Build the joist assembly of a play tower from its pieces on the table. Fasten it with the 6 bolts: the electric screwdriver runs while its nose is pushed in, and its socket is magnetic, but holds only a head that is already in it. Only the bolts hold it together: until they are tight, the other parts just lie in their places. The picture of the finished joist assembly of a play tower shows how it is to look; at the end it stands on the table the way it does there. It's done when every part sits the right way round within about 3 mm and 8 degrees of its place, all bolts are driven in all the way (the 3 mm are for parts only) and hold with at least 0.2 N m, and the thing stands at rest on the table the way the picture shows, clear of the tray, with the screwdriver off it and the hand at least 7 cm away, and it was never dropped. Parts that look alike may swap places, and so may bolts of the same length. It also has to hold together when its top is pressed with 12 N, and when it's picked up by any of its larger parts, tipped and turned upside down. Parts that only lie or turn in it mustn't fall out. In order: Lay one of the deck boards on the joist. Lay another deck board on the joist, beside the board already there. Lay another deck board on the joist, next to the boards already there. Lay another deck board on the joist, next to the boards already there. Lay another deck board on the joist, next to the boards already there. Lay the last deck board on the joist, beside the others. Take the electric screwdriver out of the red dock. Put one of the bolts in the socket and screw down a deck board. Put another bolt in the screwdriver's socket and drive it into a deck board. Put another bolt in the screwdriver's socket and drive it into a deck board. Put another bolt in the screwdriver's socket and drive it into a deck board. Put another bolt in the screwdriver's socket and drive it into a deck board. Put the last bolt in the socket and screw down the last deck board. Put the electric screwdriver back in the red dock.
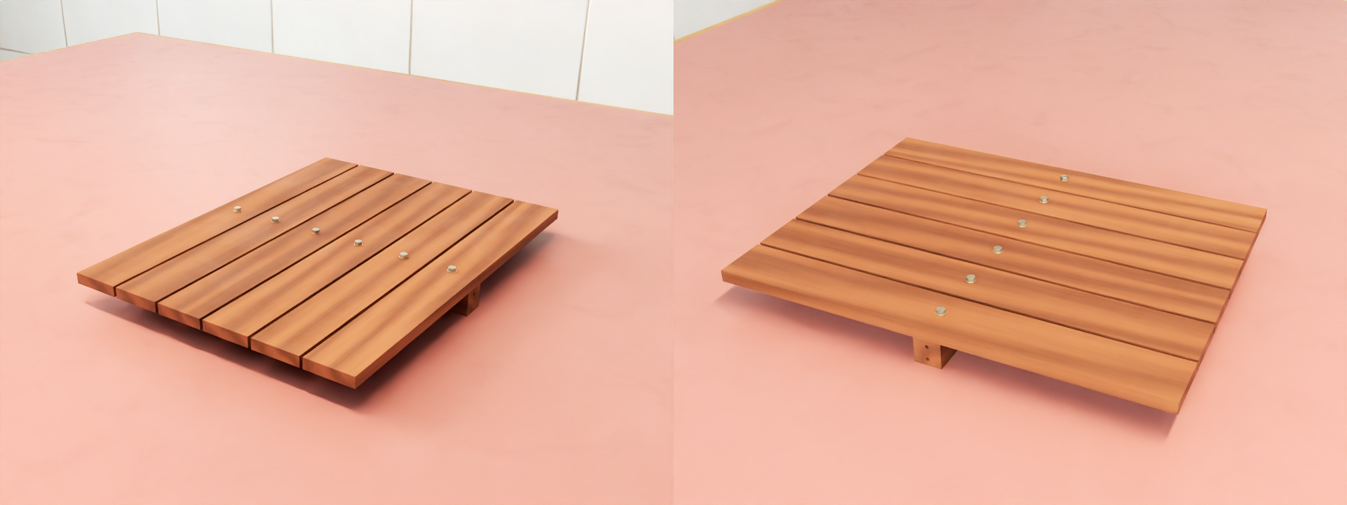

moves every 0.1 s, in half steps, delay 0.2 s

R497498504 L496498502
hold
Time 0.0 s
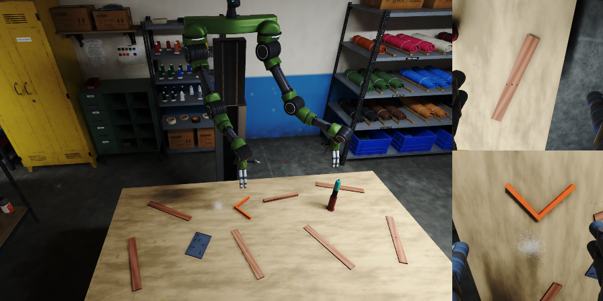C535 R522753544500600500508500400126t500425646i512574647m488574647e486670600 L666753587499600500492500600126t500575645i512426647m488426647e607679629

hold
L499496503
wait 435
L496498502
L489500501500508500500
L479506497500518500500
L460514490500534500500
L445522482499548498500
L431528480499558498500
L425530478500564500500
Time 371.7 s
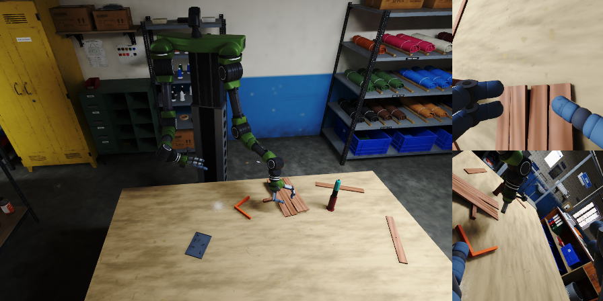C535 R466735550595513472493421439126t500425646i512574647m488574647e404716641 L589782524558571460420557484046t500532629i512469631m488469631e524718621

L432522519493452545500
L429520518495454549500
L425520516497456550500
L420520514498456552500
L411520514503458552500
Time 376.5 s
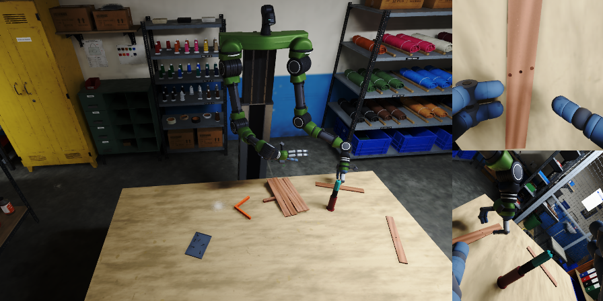C535 R610735568599513506514421441126t500425646i512574647m488574647e521716633 L687795578497599490475490404046t500532629i512469631m488469631e632721659

hold
hold
hold
hold
hold
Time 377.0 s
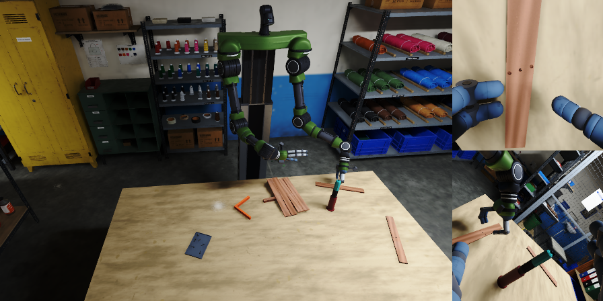C535 R611735568599513506514421440126t500425646i512574647m488574647e521716632 L687796578497599490475490404046t500532629i512469631m488469631e632721659

hold
hold
hold
hold
hold
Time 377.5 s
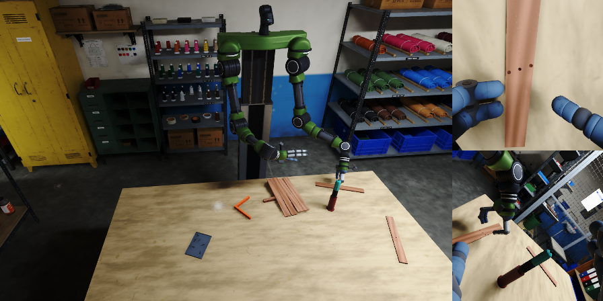C535 R610735568599513506514421440126t500425646i512574647m488574647e521716632 L687795578497600490475490404046t500532629i512469631m488469631e632721659

hold
hold
hold
hold
hold
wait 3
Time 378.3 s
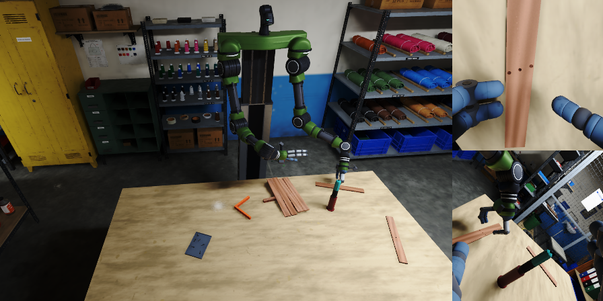C535 R610735568599513506514421440126t500425646i512574647m488574647e521716632 L687795578497600490475490404046t500532629i512469631m488469631e632721659

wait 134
L509508500
L524524500
L545542496
L559556494
L553558495
L532550498
L511538504
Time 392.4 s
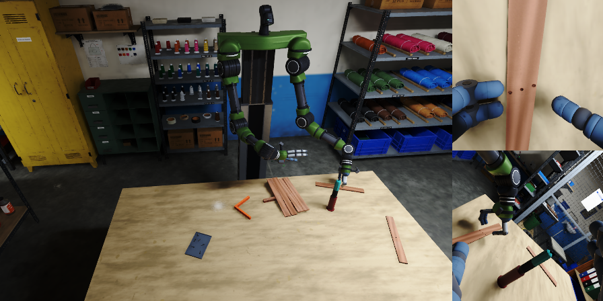C535 R610735568599513506514421441126t500425646i512574647m488574647e521716632 L694802577497599490475490404046t500532629i512469631m488469631e639718654

L500524504
L497512504
Lt500495500i500504501m500504501
Li500504501m500504501
hold
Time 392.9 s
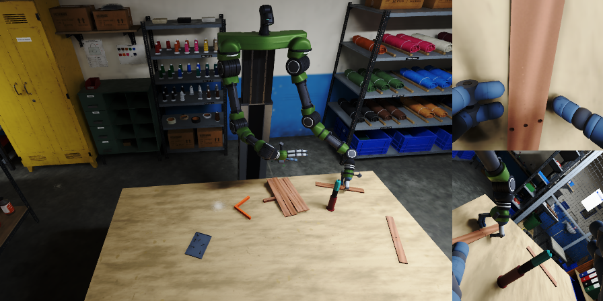C535 R610735568599513506514421441126t500425646i512574647m488574647e521716633 L698809577497600490475490404045t500532629i512470629m488470629e646715649

Lt500495500i500504501m500504501
Lt500500501i500504501m500504501
Lt500501500
Li500499501m500504501
Lt500494497i500502500m500502500
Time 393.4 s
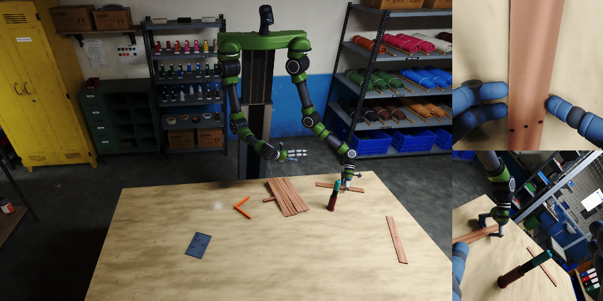C535 R610735568599513506514421441126t500425646i512574647m488574647e521716632 L698810577498600491475491404035t500526629i512474629m488474629e646715649

Lt500487494i500507498m500506498
Lt500481490i500512496m500511496
Lt500486493
Lt500489496i500510497m500510497
Li500511497m500511497
Lt500488495
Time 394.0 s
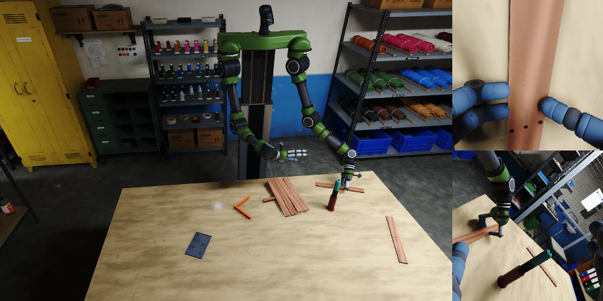C535 R610735568599513506514421441126t500425646i512574647m488574647e521716632 L698810577497599490475490404027t500521626i512476629m488476629e646715649

Li500512496m500512496
Lt500487494
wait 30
R494500501504504500500 L495498503
R486500502511510499500 L495484503
R470500503522518496500 L496458502
R456500505535526494500 L498424501t500485492i500512496m500512496
R445500506544532495500 L483404501499502503500
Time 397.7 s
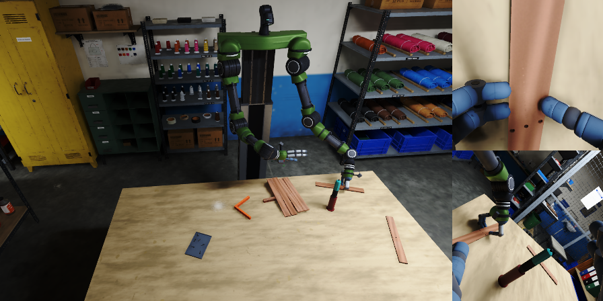C535 R609735567599513503512423437126t500425646i512574647m488574647e519717634 L698809577497599490475490404027t500521627i512477629m488477629e644716650

R442500508548534495500 L453402500498506510500t500484491
R442500508550534494500 L421418493495510518500m500512495
R441500506554534492500 L396438487493514523500
R441502506556532491500 L385454486493516528500
R444502507556530491500 L380464486493516528500
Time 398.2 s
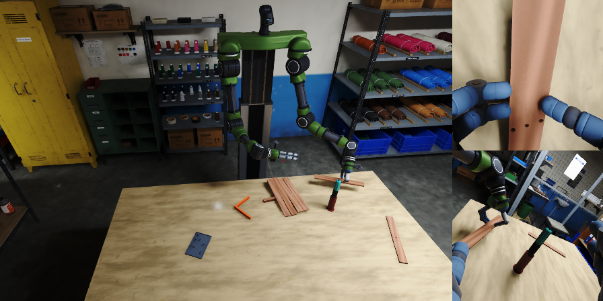C535 R598735568598511483491448415126t500425646i512574647m488574647e512721645 L690791576491599489472487405027t500521628i512477630m488477630e635720656

R444500507554528492500 L382466485491516528500
R445500506553526490500 L380466486491516528500
R442500503555524489500 L383466487491516528500
R439500502558524488500 L384464489493516528500
R439500502558522486500 L383466487493516528500
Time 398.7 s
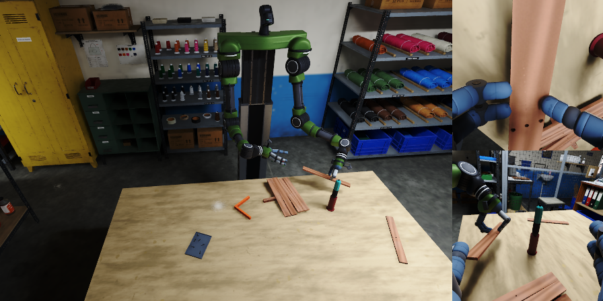C535 R586735568593516468469488406126t500425646i512574647m488574647e508723655 L664783573470594486465475410027t500521628i512477630m488477630e628722660

R442502503558520486500 L382464485491516528500
R444502503557518484500 L380466484491516528500
R442502503558516483500 L382466485491516528500
R442502503559516480500 L384468485491516528500
R444502503557514480500 L387468485491514528500
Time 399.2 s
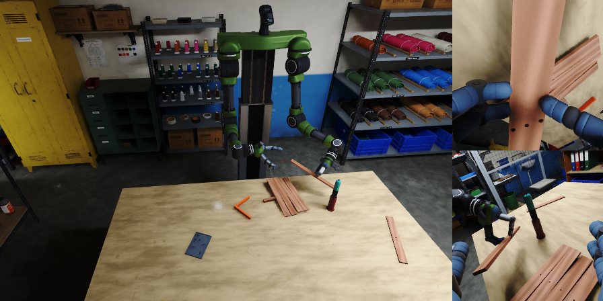C535 R574736568590522462457527414126t500425646i512574647m488574647e506723660 L641776570452587486461464415027t500521627i512477630m488477630e624722663

R446502504556512478500 L387468485493514528500
R445502502556510478500 L387466485493514528500
R445504502557508475500 L385464486493516528500
R445504502556508473500 L380466486491516528500
R445504502557506471500 L380466486491516528500
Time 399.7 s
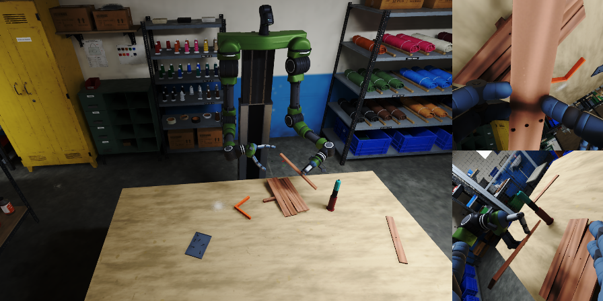C535 R561737569590525464457570443126t500425646i512574647m488574647e506723665 L613768566433573488460451423027t500521627i512477630m488477630e620723664

R445502502557504471500 L379466487491516528500
R445502502554502470500 L381466488491516528500
R448502503552500466500 L382466485491514528500t500484490
R448504503552498464500 L382468485491514528500
R447504501551496462500 L384470485493514528500
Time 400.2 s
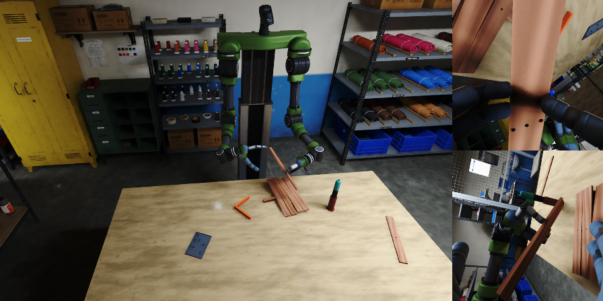C535 R549737569594519470475594479126t500425646i512574647m488574647e506723665 L587760563418557494462438431027t500521627i512477630m488477630e619722661

R447502501550496461500 L384470485493516528500
R448502503548494461500 L383468483491516528500
R451502504547492460500 L383468483491516528500
R453502503546490458500 L384468485491514528500
R454504502543490455500 L387468485492514526500
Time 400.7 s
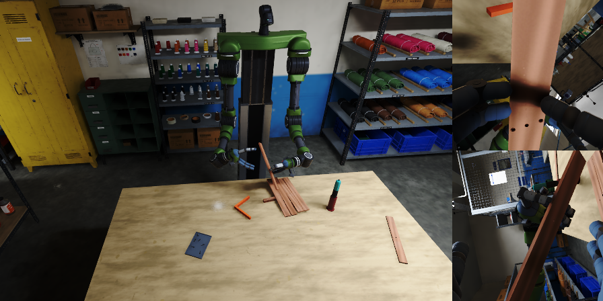C535 R539738569597503477500599513126t500425646i512574647m488574647e505723663 L563754560409541501468429438027t500521627i512477630m488477630e617721654

R454504502539490457500 L389468486492514526500
R461504503533490462500 L401472487493512523500
R470502503526492472500 L422480491495510518500
R484500503517494481500 L451486495496506511500
R493500503 L478492500
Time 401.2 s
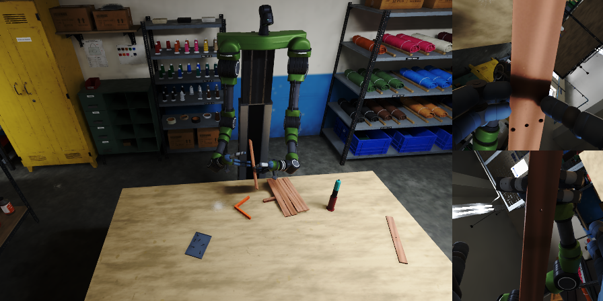C535 R528738569595476482530584546126t500425646i512574647m488574647e504723658 L537747556403521510477419445027t500521627i512477630m488477630e609716639

L494496501499500503500
hold
hold
hold
hold
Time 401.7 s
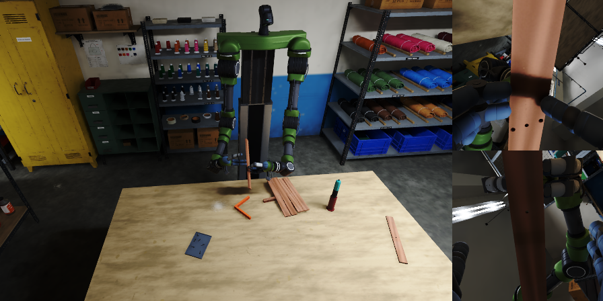C535 R526738570594471482534579551126t500425646i512574647m488574647e503723658 L532746555402518511479418447027t500521627i512477630m488477630e608715636

Lm500512496
hold
L502498504
hold
hold
hold
Li500511496
hold
Lm500512495
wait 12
Lt500484489
hold
hold
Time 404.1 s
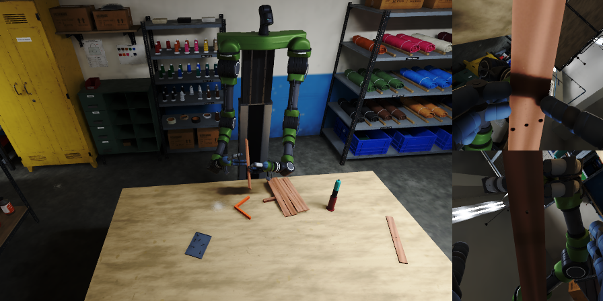C535 R526738569594471482534579551126t500425646i512574647m488574647e503723658 L532746556402518511479418447027t500521627i512477630m488477630e608715636

Lt500484490
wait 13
Rt500503500i500497500m500497500
Rt500503501i500498501m500498501
R504498503501502497500t500511504i500492503m500492503
R505498502502502495500t500520505i500485504m500485504
R510500502501504493500t500523505i500482504m500482504
R510500502501504493500t500521503i500483503m500483503
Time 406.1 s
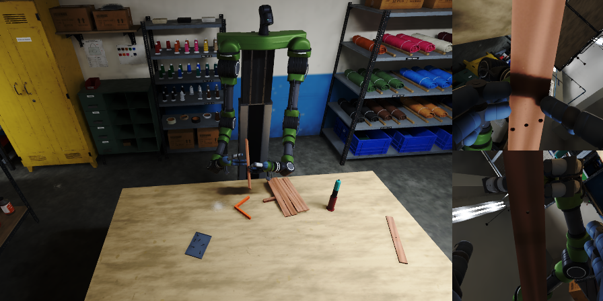C535 R526738569594471482535579551120t500432648i512569648m488569648e503723658 L532746556402518511479418447027t500521627i512477630m488477630e608715636

R510500502501504493500t500514500i500488501m500488501
R510500502501504493500t500509499i500492500m500492500
R512500501500504491500t500506498i500495499m500495499
R513498500500504491500t500506497i500495498m500495498
R519496498t500509497i500492498m500492498
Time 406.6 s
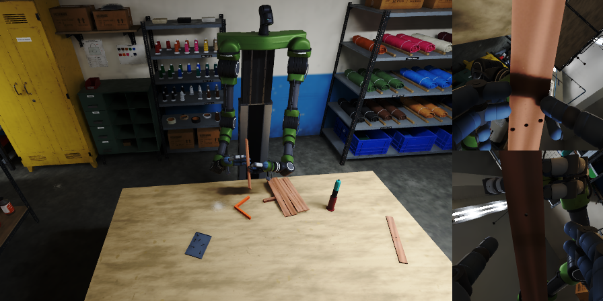C535 R528739569591465479541576551071t500459651i512547651m488547651e504723659 L532746556402518511479418447027t500521627i512477630m488477630e608715636

R521494499500502496500t500511496i500489497m500489497
R525492497t500517493i500482495m500482495
R522492500t500519492i500480494m500480494
R518492500t500513494i500486496m500486496
R512496503t500508496i500493497m500493497
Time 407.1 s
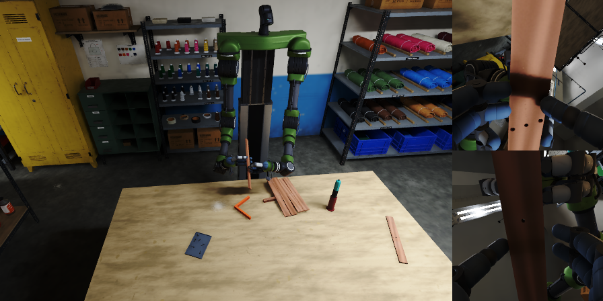C535 R532738568590462477544574550040t500474644i512531647m488531647e505723660 L532746556402518511479418447027t500521627i512477630m488477630e608715636

Rt500506496i500497497m500496497
R504500503
Rt500506496i500499498m500498497
Rt500506496i500499498
Ri500499498m500498498
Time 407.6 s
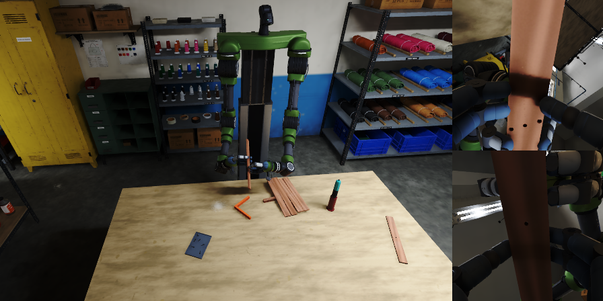C535 R534737568590462477545574550028t500478640i512523643m488524643e505723660 L533746556402518511479418447027t500520627i512476631m488476631e608715636

Rt500505496i500499497m500498497
Li500513495m500514494
Rt500505496
Rt500508493i500493493m500493493
Rt500516481i500486484m500486484
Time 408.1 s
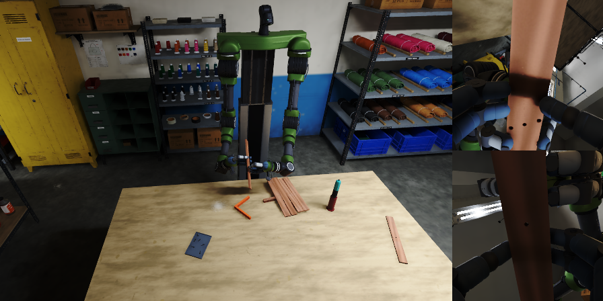C535 R534737568590462477544574550027t500478637i512523640m488523640e505723660 L532746556402517511479418447027t500520627i512476631m488476631e608715636

Ri500487486m500487486
Rt500524483i500478487m500479488 Lt500486491m500515493
Rt500518492i500484495m500486496 L500494500m500518491
Rt500514495i500488497m500490499 Lt500487492
Rt500506499i500495499 Lt500488493i500517492m500511495
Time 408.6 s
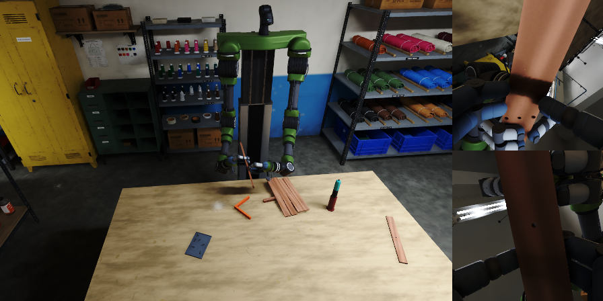C535 R534736568590462477544575550000t500492623i512508626m488506625e505723660 L532746556402518511479417448028t500519626i512475631m488473633e608715636

Rt500506498i500494498m500494498 Lt500493500i500512495m500505500
Rt500507497 Lt500496502i500507498m500504501
Rt500505498i500495498m500495498 Lt500496502i500505500m500504500
Rt500493504i500507503m500507503 Lt500495501i500505501m500505500
Rt500477508i500518506m500518506 L501498502t500495499i500505500m500505499
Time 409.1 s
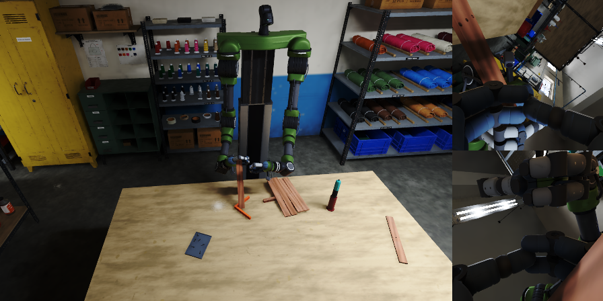C535 R534737568590462477544574550000t500499623i512503627m488503627e505723660 L532746555402518511479418447000t500504621i512493624m488493625e608715636

Rt500471509i500525507m500525507 Lt500494499i500506499m500506499
Rt500475507i500526505m500527506 Lt500494498i500507498m500507498
Rt500483503i500518502m500518503 Lt500494498m500507498
Lt500493497i500507497m500507497
Lt500493496i500508497m500508497
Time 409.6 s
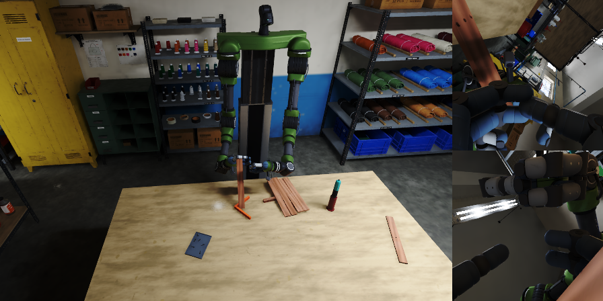C535 R534737568590462477544574550041t500470633i512528635m488529635e505723660 L532746555402518511479418447000t500501623i512496627m488496627e608715636

Lt500492496
Li500508496m500508496
Lt500492495i500508495m500509495
Lt500491494i500509495m500509495
hold
R500496504
R496486515496504502500 Li500509495m500509495
R490470531490508503500 Lt500491495
R478448552484512503500 Lt500492495
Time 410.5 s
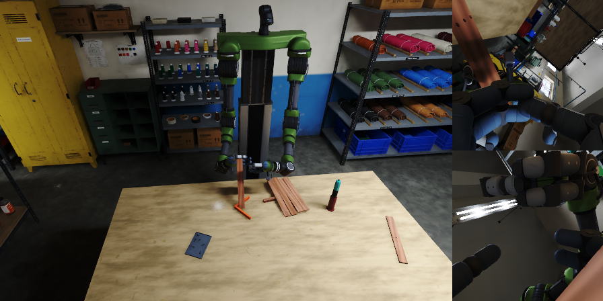C535 R534736569590462477544575550053t500464634i512535635m488535635e505723661 L532746555402518511479418447000t500500624i512497628m488497628e608715636

R467428569478518506500 Lt500494496i500507496m500507496
R456414574475522508500 Lt500496498i500506497m500506497
R450406571473526508500
R440404551473528508500
R431406526473530508500 Lt500497498i500505497m500505497
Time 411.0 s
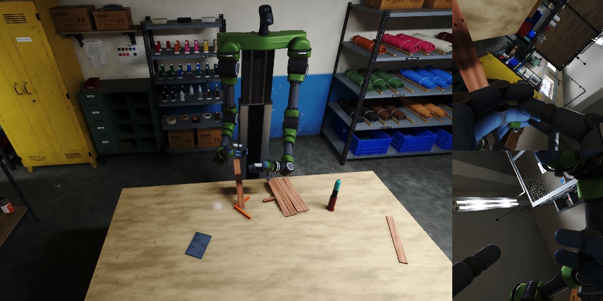C535 R528724580588463472545582534053t500464634i512535635m488535635e509723675 L532746556402518511479418447000t500500625i512497629m488497629e608715636

R427420486475526508500
R428440448479520508500
R436468413 Lt500495497i500506497m500506497
R447490394496502500500
R462506387503496496500
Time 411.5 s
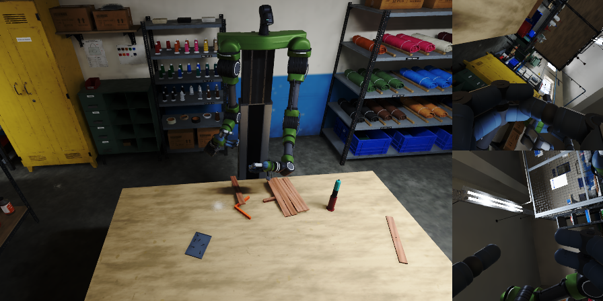C535 R513707579585463462544589510053t500464634i512535635m488535635e513722678 L532746556402518511479418447000t500501626i512497629m488497629e608715636

R472514391507494497500 Lt500497498i500504497m500504497
R480516412508496498500 Lt500497499i500504498m500504498
R486512438506498499500
R493506466 Li500504497m500504497
R498502487502500499500 Lt500498499i500503498m500503498
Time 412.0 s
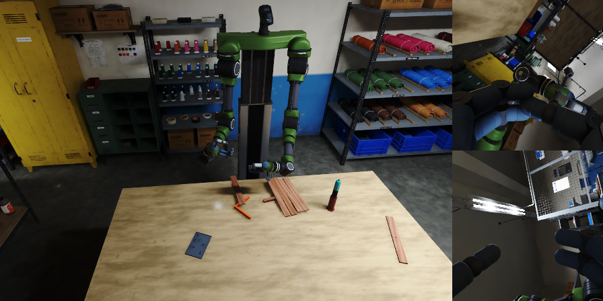C535 R505709556585462463545588514053t500464634i512535635m488535635e502723656 L532746555402518511479418447000t500501626i512497630m488497630e608715636

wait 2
R501498502 Lt500497499i500504498m500504498
hold
R501498502 Lt500498499
Lt500499500i500502498m500502498
Lt500500501i500502499m500502499
Lt500499500i500502498m500502498
Li500503498m500503498
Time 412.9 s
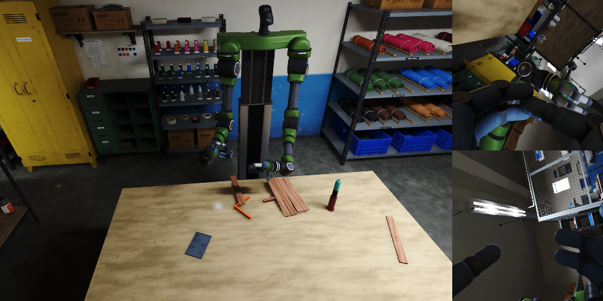C535 R504710553585462463545588515053t500464634i512535635m488535635e500722652 L532746555402518511479418447000t500503627i512496630m488496630e608715636

Lt500499500i500502499m500502499
Li500503498m500503498
hold
Lt500501500i500502498m500502498
Lt500501500
Lt500499499i500503498m500503498
Lt500495497i500506497m500506497
Lt500494496i500506496m500506496
Lt500496498i500505497m500505497
Lt500499500i500502498m500502498
Lt500499500m500503498
Li500503498
Lt500497499
Li500504497
Li500504498
Lt500499499i500503498m500503498
Lt500499500
hold
Lt500497499i500504498m500504498
Lt500498499i500503498m500503498
Lt500499499
Lt500500501i500502499m500502499
Lt500499500i500503498m500503498
Lt500498499
Lt500499500i500502499m500502499
hold
Lt500499500i500502498m500502498
Lt500500501i500501499m500501499
hold
Lt500499500i500502499m500502499
Lt500500499
Lt500501501i500501499m500502499
Lt500501500i500502498
Lt500498499i500503498m500503498
hold
Lt500497498i500504497m500504497
Lt500498499i500503498m500503498
hold
Lt500497499i500504498m500504498
Lt500498499
Li500503498m500503498
Lt500500501i500502499m500502499
hold
hold
Lt500501501i500500499m500500499
Lt500502501
Lt500501501
Lt500498499i500503498m500503498
Lt500496498i500505497m500505497
Lt500497498i500504497m500504497
Lt500499500i500502499m500502499
Lt500500501
Lt500499500i500502499m500502499
Lt500501501i500501499m500501499
Lt500502501i500500499m500500499
hold
Lt500499499i500503498m500503498
Lt500496497i500505497m500505497
Lt500495497
Lt500497498
Lt500498499i500503498m500503498
Lt500499500
hold
hold
Li500502498m500502498
hold
hold
Lt500497499i500504498m500504498
Lt500497498
Lt500498499
Lt500500501i500502499m500502499
hold
Lt500500501i500501499m500501499
Lt500502501i500500499m500500499
hold
Lt500501500i500501499m500501499
Lt500496497i500504497m500504497
Lt500495497i500505497m500505497
Lt500495497
Lt500497498
Lt500498499i500503498m500503498
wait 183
L504500503496500497500
L507506505488500493500
L511516508478500486500t500498499
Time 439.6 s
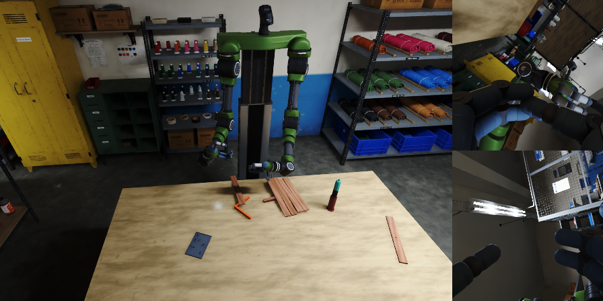C535 R504710553585462463545588515053t500464634i512535635m488535635e500722652 L532746555402518511479418447000t500502627i512497630m488497630e608715636

L518526514465500477500t500502501i500499499m500499499
L523534516455500471500t500507502i500495500m500495500
L528536518448500465500t500512502i500490500m500490500
L529538519445500464500t500509503i500493501m500493501
L533538518444502462500t500509502i500491501m500491501
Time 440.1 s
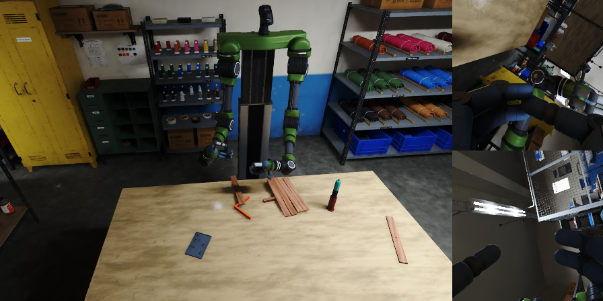C535 R504710553585462463545588515053t500464634i512535635m488535635e500722652 L535751557406534505467412466000t500505628i512494630m488495630e610717641

L535538517444504462500
L538538515444506462500t500507500i500494500m500494500
L538538515445508464500i500495500m500495500
L541538516447510463500t500505500i500495500m500495500
L544538517449510462500t500505500i500495500m500495500
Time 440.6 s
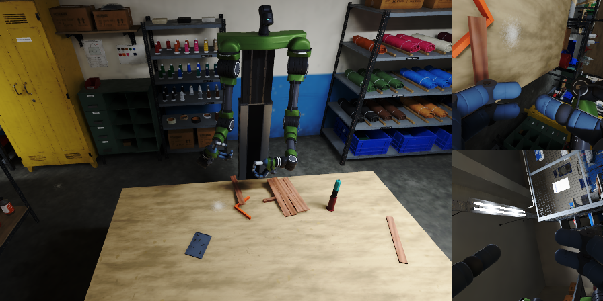C535 R504710553585462463545588515053t500464634i512535635m488535635e500722652 L542759560417555489445417499015t500517630i512484631m488484631e612720648

L544538517448512461500t500505500i500495500m500495500
L545538516448514461500t500505500i500495500m500495500
L545536516450516460500t500504500i500496500m500496500
L545534516452518461500t500505500i500495500m500495500
L545532516454520460500i500496500m500496500
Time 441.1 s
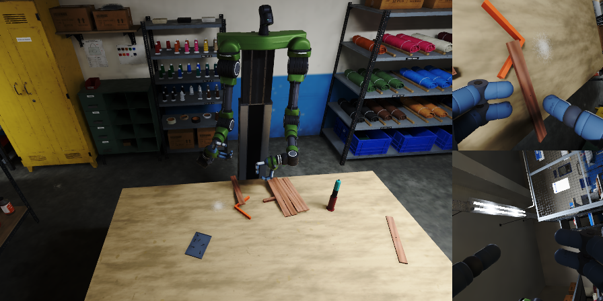C535 R504710553585462463545588515053t500464634i512535635m488535635e500722652 L552769563435569468424446537031t500525630i512477631m488477631e614722659

L546530513454524460500t500505500i500495500m500495500
L547528515456526459500
L549526514458528458500i500497500m500497500
L550526516460528457500
L552524515461530456500
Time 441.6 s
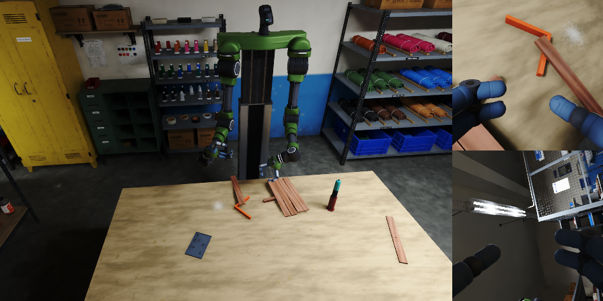C535 R504710553585462463545588515053t500464634i512535635m488535635e500722652 L561776565448572454422482560043t500531630i512471631m488471631e615723665

L552524517464534457500
L552522517468536456500
L552522517471536458500
L546520518475532461500
L537516513481526469500
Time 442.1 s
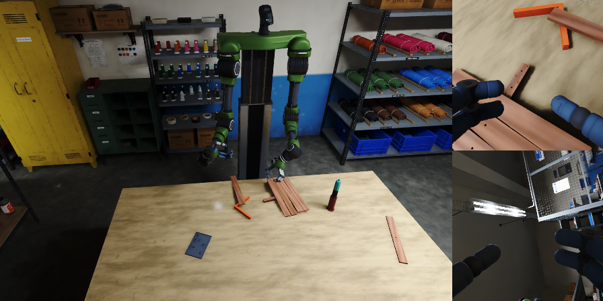C535 R504710553585462463545588515053t500464634i512535635m488535635e500722652 L573781568459572444440525576045t500531630i512469631m488469631e616723671

L525512510487518477500
hold
hold
hold
hold
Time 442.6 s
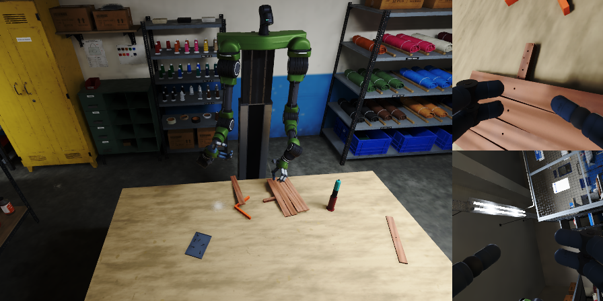C535 R504710553585462463545588515053t500464634i512535635m488535635e500722652 L580785570464572441462546580045t500531630i512469631m488469631e616723674

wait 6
L504500503499502498500
L509502505497508495500
L520504508494514487500
L533508513491524476500
L546514518486534467500
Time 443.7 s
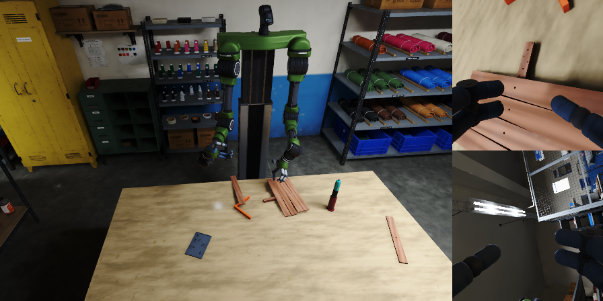C535 R504710553585462463545588515053t500464634i512535635m488535635e500722652 L581785570464573441464547580045t500531630i512469631m488469631e616723674

L554516521487542460500
L558516523488544457500
L560516524493544457500
L560516524495544456500
L560514524499544456500
